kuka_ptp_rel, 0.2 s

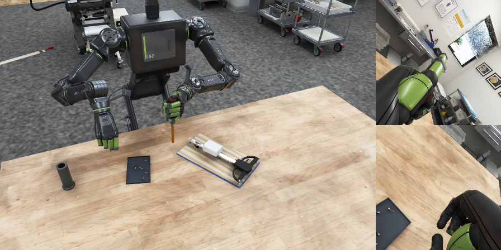R joints 45 51 -28 103 48 -85 27, 541 -327 152, 0 0 -100, 100 0 0, 2, tips 17 35 106, 18 59 108, 7 43 74, -10 40 66, -21 39 59. L joints 64 10 -64 85 1 -21 148, 596 -170 334, 12 -99 9, -99 -13 -4, 0, tips 66 -95 79, 21 -44 80, 5 -38 74, -11 -38 74, -30 -53 79. Torso joints 359. Base. Camera 1402 -387 907, -73 30 -62, 38 93 1

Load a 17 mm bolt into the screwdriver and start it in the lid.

R: PTP_REL {A1 -2.74, A2 -1.31, A3 -1.28, A4 1.29, A5 -2.97, A6 1.78, A7 2.25}
R: GRIP(1.8)
L: PTP_REL {A1 -4.04, A2 5.41, A3 3.14, A4 6.63, A5 -1.01, A6 -2.10, A7 -0.97}
